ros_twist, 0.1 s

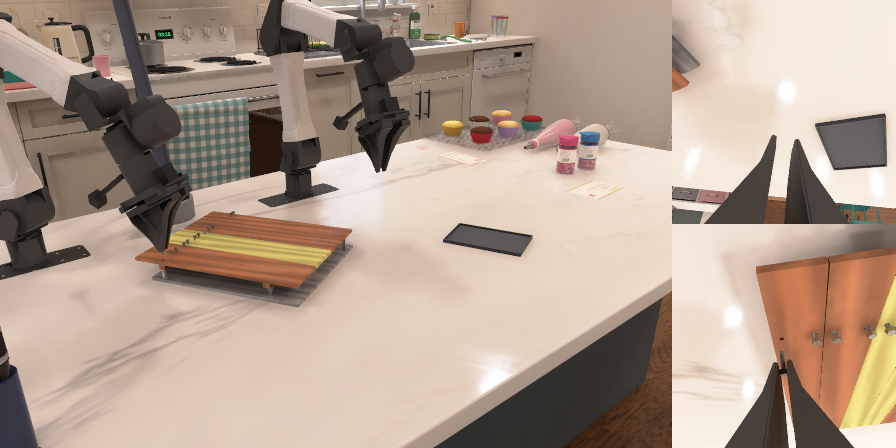R 290 -131 829, 36 26 -90, -58 82 0, 6. L 347 309 892, 42 -6 -91, 15 99 0, 12. Camera 1176 -420 1209, -75 55 -37, 60 80 -3

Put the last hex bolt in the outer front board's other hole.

right_twist: {linear: {x: 0.002, y: 0.004, z: -0.006}, angular: {x: 0.05, y: -0.04, z: -0.02}}
right_gripper: {position: 0.000}
left_twist: {linear: {x: 0.000, y: 0.000, z: 0.000}, angular: {x: 0.00, y: 0.00, z: 0.00}}
left_gripper: {position: 0.012}
